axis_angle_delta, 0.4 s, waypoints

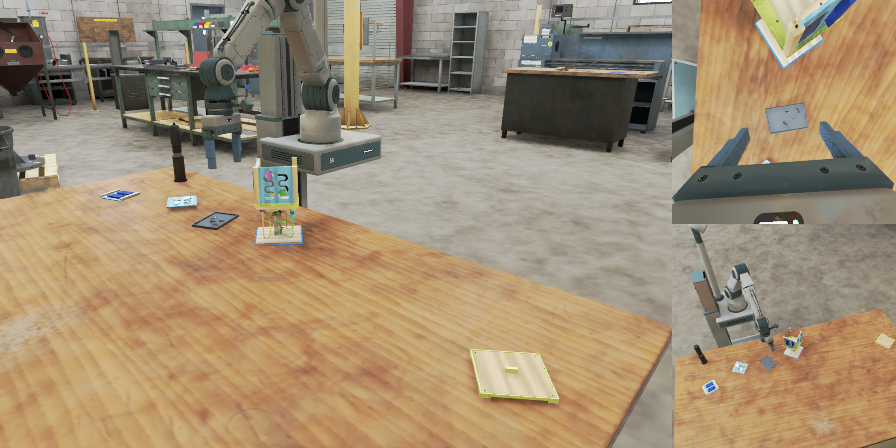R 204 -509 933, 6 -3 -100, 32 -95 5, 100. Base. Camera 1284 -1251 1231, -63 69 -35, 74 68 0

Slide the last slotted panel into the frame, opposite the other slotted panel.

position: -14.2 0.7 -4.9; rotation: 0.02 -0.16 -0.99 26.3
base: 0.0 0.0 0.0
